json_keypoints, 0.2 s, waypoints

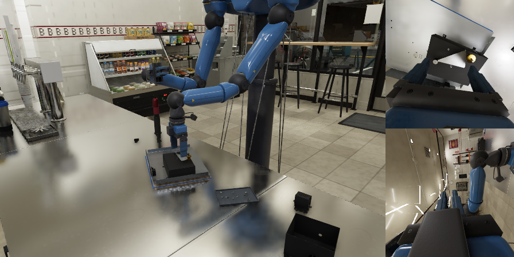R 528 -110 427, 19 96 20, 7 19 -98, 14. L 611 90 110, 0 0 -100, 25 97 0, 94. Base. Camera 1241 932 597, -61 -71 -35, -76 65 -3
{"right": {"points": [505.9, -225.7, 403.2, 527.0, -113.6, 444.2, 529.5, -107.0, 410.5]}, "left": {"points": [611.2, 89.8, 230.0, 625.0, 145.3, 110.1, 596.7, 34.9, 109.9]}, "base": [0.0, 0.0, 0.000]}

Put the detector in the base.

{"left": {"points": [611.9, 89.7, 238.6, 625.2, 145.3, 118.7, 597.0, 34.9, 118.5]}, "base": [0.0, -0.1, 0.000]}
